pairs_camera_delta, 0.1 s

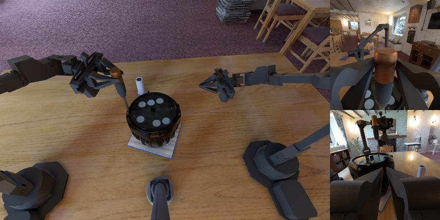R 150 -96 613, -98 17 -5, -17 -79 59, 6. L -141 -99 451, 98 20 -9, -21 80 -57, 30. Head -6 54. Camera 659, 0 -59 -81

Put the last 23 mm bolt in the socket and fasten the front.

R: position x=+0 y=+0 z=+0 grip=+1 | L: position x=+1 y=-1 z=+1 rotation rx=-0.2 ry=+0.4 rz=+0.3 grip=-5
